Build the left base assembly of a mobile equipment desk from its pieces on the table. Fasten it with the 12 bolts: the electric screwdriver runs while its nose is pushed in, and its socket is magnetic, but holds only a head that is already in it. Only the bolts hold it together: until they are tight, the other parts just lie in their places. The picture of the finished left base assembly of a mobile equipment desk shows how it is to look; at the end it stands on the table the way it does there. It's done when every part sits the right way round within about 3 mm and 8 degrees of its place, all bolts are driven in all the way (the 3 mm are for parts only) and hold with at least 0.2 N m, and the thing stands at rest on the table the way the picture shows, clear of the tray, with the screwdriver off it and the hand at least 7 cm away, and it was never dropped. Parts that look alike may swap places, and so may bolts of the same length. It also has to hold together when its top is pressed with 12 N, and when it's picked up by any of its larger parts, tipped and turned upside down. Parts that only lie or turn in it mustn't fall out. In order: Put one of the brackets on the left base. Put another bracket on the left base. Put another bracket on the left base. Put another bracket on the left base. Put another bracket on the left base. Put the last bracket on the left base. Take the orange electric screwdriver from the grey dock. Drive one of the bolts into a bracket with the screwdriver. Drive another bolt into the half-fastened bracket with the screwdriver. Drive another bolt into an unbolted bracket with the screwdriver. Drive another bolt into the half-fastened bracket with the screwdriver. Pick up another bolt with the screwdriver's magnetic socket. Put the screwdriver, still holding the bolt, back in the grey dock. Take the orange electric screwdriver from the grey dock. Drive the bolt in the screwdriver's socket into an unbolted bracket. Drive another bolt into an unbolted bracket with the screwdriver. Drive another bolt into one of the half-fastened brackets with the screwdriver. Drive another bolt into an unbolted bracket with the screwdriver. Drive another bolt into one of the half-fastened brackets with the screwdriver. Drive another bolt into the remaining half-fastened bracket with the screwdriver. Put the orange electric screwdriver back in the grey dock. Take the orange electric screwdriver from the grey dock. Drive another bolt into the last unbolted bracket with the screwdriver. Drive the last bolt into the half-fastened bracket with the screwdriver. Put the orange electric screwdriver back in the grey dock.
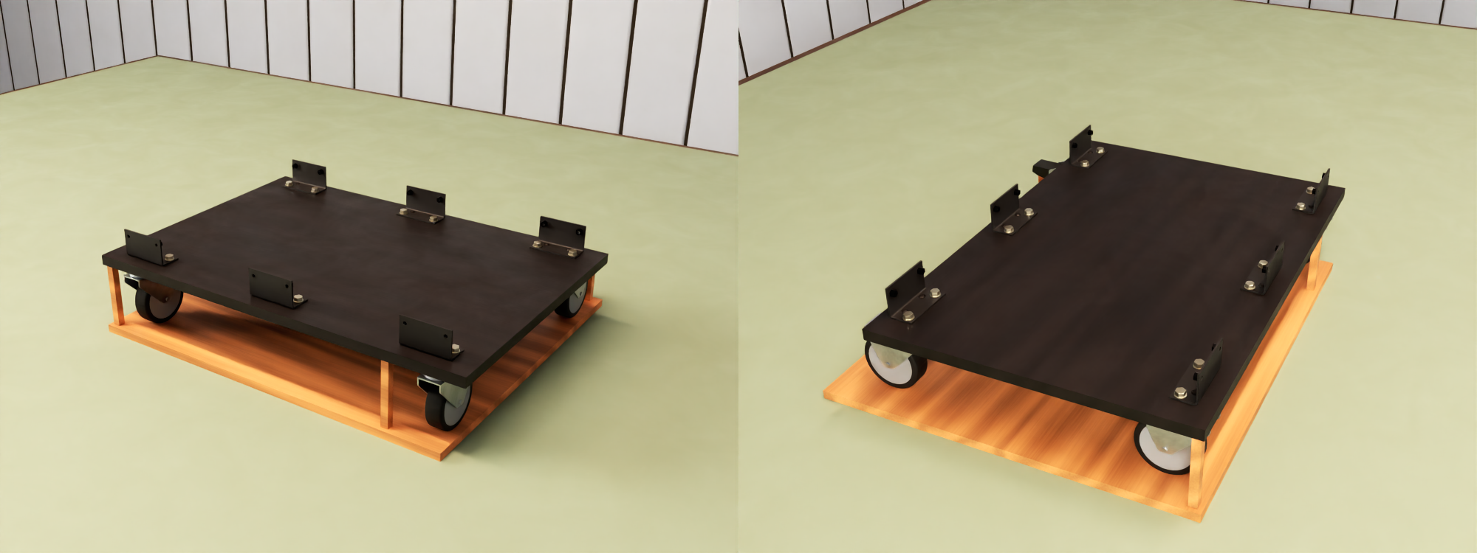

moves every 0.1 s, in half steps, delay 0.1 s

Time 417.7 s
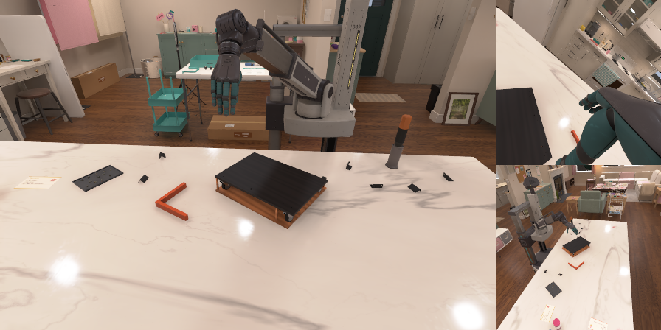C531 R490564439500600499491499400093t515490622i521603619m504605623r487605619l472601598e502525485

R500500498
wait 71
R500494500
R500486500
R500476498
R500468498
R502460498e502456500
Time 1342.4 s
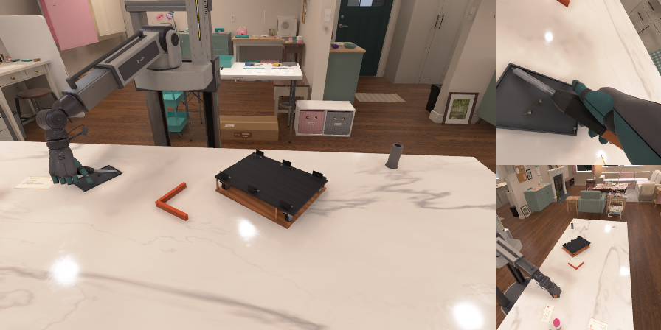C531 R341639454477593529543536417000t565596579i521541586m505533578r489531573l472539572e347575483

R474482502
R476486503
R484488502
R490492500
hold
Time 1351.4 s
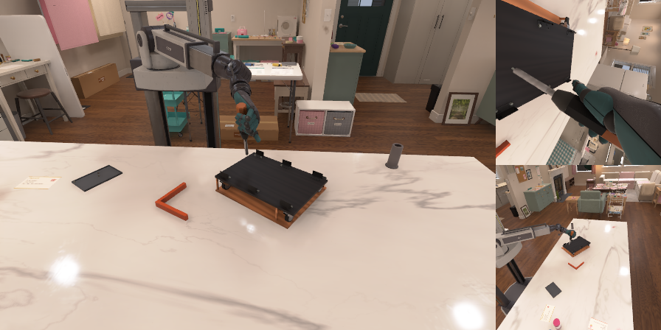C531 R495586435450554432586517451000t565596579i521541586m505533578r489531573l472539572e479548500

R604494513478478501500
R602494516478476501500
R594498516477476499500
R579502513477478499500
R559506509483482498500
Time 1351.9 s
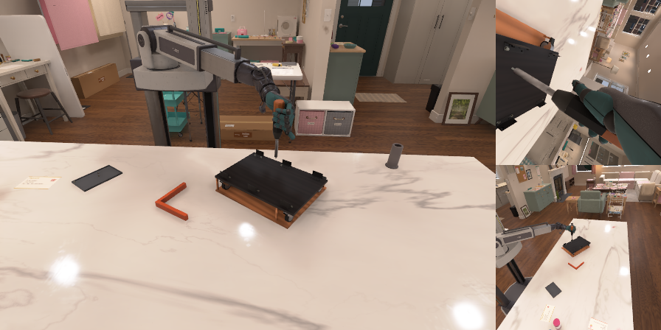C531 R524584438465537414594510466000t565596579i521541586m505533578r489531573l472539572e496556506

R540508505491488498500r500500495
R523506501496494499500
R510502500
R502500498
hold
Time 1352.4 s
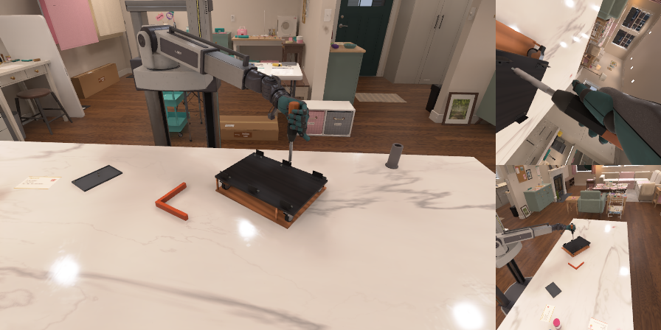C531 R535585440473528408596507474000t565596579i521541586m505533578r489531573l472539572e502561508

R498498498502500500500
R498498498
hold
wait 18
R496500501
R492504502
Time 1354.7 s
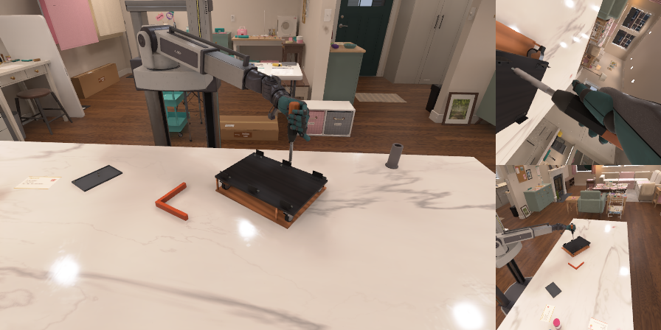C531 R535585440473528408596507474000t565596579i521541586m505533578r489531573l472539572e502561508

R488506503
R490506500
R494508499
R498510498
R498510498
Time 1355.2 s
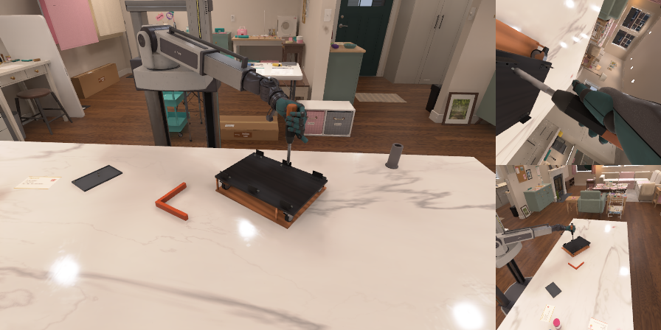C531 R534588440473528408596507474000t565596579i521541586m505533578r489531573l472539572e500563508

R499510496
R497510497
R495508497
R494506499
R497504503
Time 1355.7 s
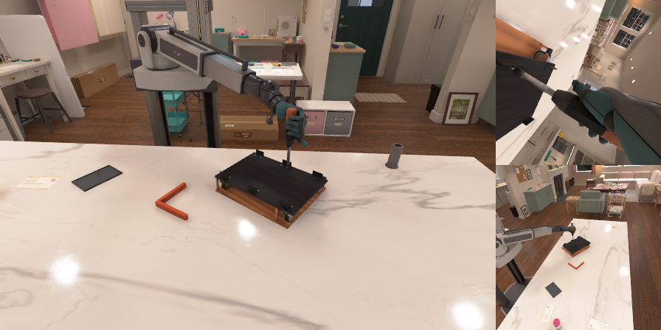C531 R534591440473528408596507474000t565596579i521541586m505533578r489531573l472539572e500565508

R499502504
R500502498
R500502492
R502500489
R503500495
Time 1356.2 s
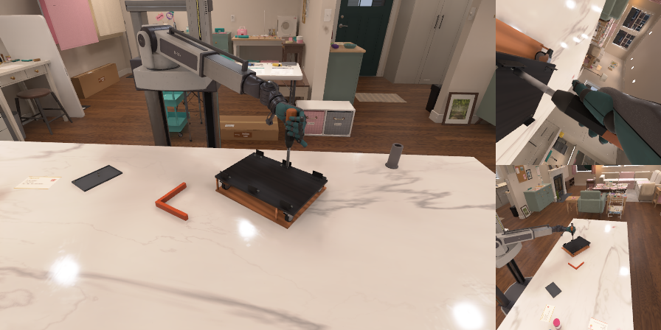C531 R534591440473529408596507474000t565596579i521541586m505533578r489531573l472539571e501566508

R502500502500500500500
R501500504
R497500505
R490500502
R485500499
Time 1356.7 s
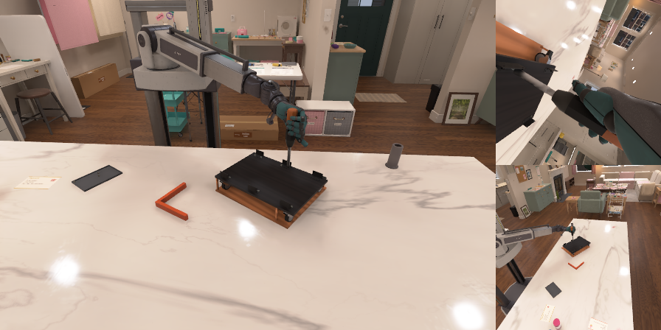C531 R534591441474529408596507475000t565596579i521541586m505533578r489531573l472539571e501565508

R491500496
R500500492
R504500491
R507500494
R506498499
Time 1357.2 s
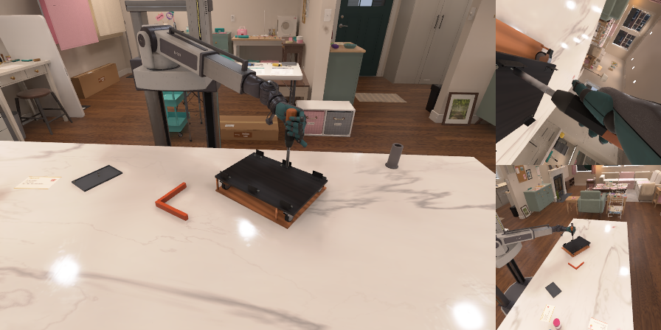C531 R534591440473530408596507474000t565596579i521541586m505533578r489531573l472539571e500565508

R500500502
R493500504
R489500505
R492502500
R499502494
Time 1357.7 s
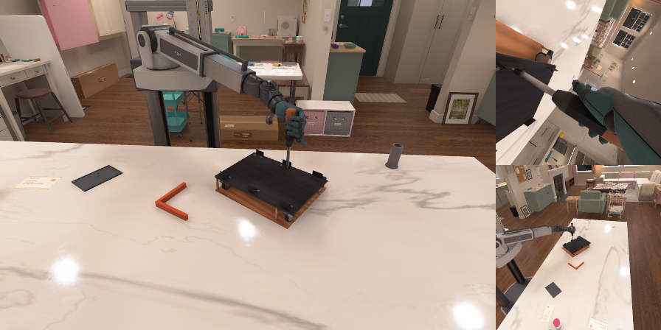C531 R533591441474529408596507474000t565596579i521541586m505533578r489531573l472539571e500565508

R501504494
R499506494
R497506497
R497508497
R498508498
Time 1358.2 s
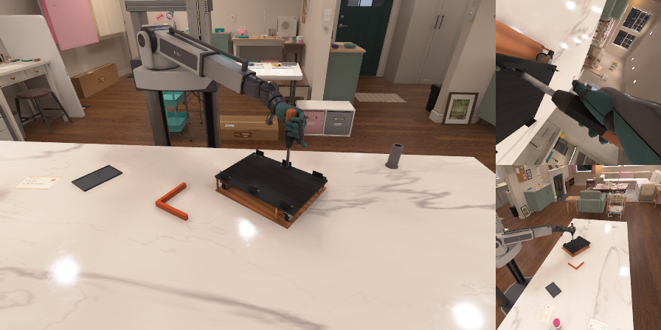C531 R534592440474530408596507475000t565596579i521541586m505533578r489531573l472539571e500566508

R500508498
R500510498
R500510498
hold
R499500496498500500500
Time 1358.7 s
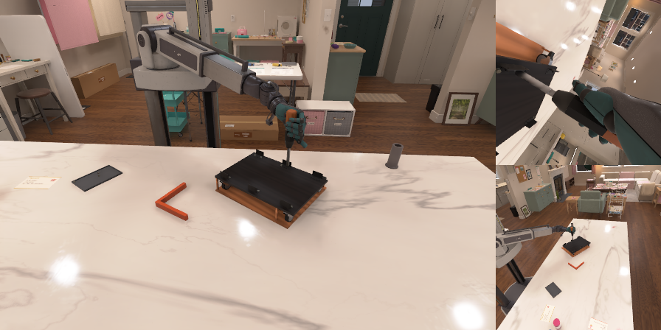C531 R534592440474531409597507475000t565596579i521541586m505533578r489531573l472539572e501566508

hold
hold
hold
hold
R498502498
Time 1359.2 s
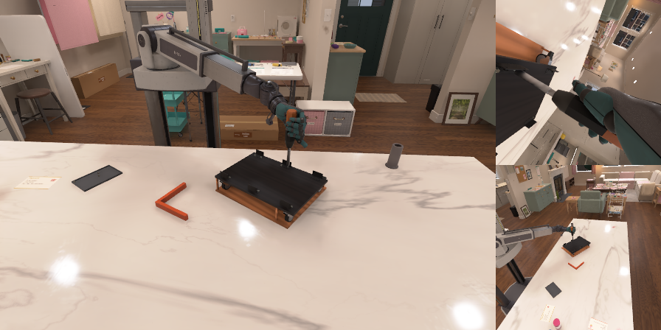C531 R534592440474531409597507475000t565596579i521541586m505533578r489531573l472539572e501566508

hold
R498498498496502501500
R498492498
R497482497
R497472497
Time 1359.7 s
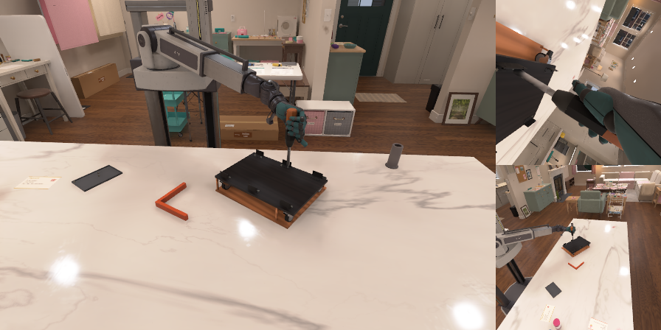C531 R534590440473530408596507474000t565596579i521541586m505533578r489531573l472539572e501565508

R499468496
R502472498500500502500
R502482498
R502490498
hold
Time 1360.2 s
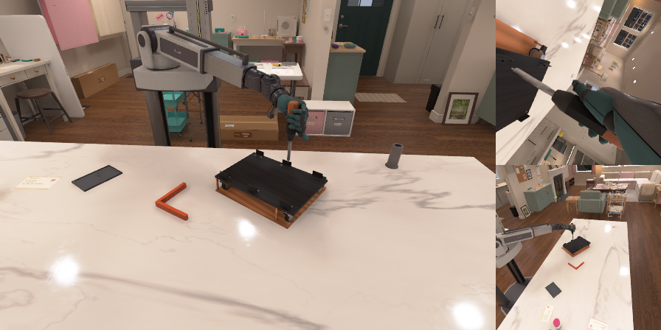C531 R534585440473529408596508474000t565596579i521541586m505533578r489531573l472539572e501560508

hold
hold
hold
hold
hold
R498500498502500500500
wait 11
R500502498
R502508498
R500510498
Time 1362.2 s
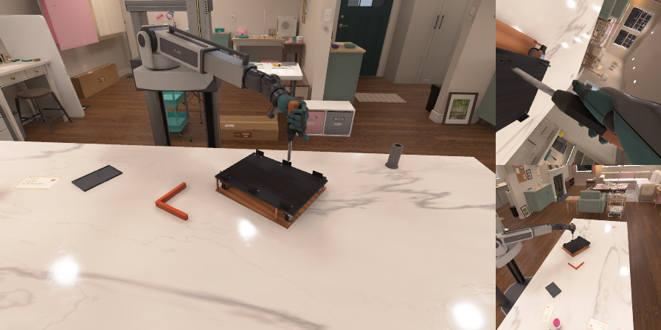C531 R535585439473529408596508474000t565596579i521541586m505533578r489531573l472539572e502560507

R498510498
R498508498
R500510500
R498510500
R498510498
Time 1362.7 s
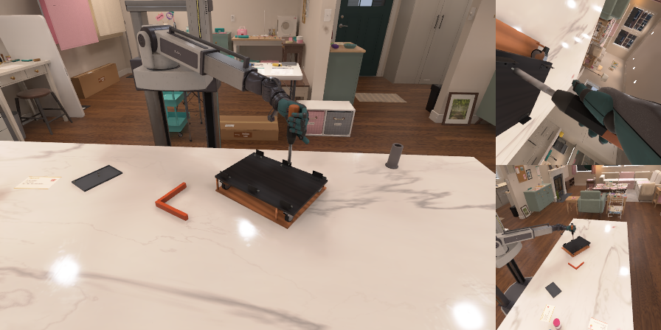C531 R535588439473529408596508474000t565596579i521541586m505533578r489531573l472539572e502563507

R498508498
R498508498
R496508499
R494508499
R497504503
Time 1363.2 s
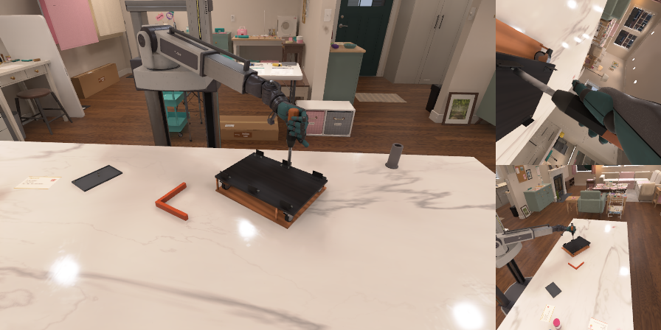C531 R535591439473529408596508474000t565596579i521541586m505533578r489531573l472539572e502565507

hold
R502502498
R502502491
R502502489
R503500495
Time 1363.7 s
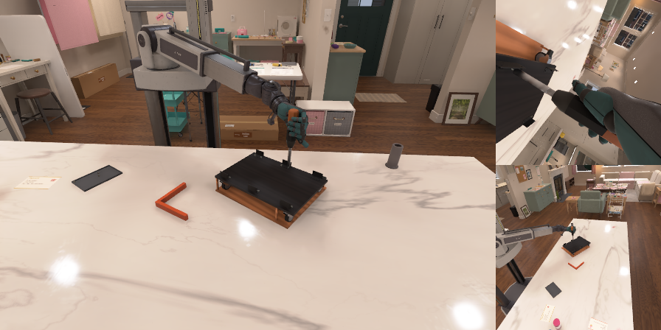C531 R535592439473530408596508474000t565596579i521541586m505533578r489531573l472539572e502566507

R502496502
R497496505
R493498506
R488498503
R489498498
